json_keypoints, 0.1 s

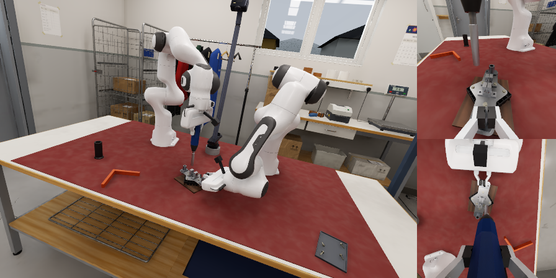R 437 15 282, 0 0 -100, 98 -21 0, 34. L 440 99 78, -27 -94 -20, -96 27 0, 3. Camera 1262 303 576, -90 -25 -35, -31 94 13
{"right": {"points": [436.3, 14.7, 402.0, 410.0, 20.9, 282.0, 463.0, 9.4, 282.0]}, "left": {"points": [472.4, 211.7, 102.1, 429.1, 101.9, 77.6, 451.4, 95.5, 77.5]}}

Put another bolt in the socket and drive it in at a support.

{"right": {"points": [464.2, 44.6, 433.0, 442.5, 48.1, 313.0, 486.3, 41.8, 313.0]}, "left": {"points": [478.3, 228.5, 118.8, 433.8, 119.4, 92.6, 459.3, 112.1, 92.8]}}
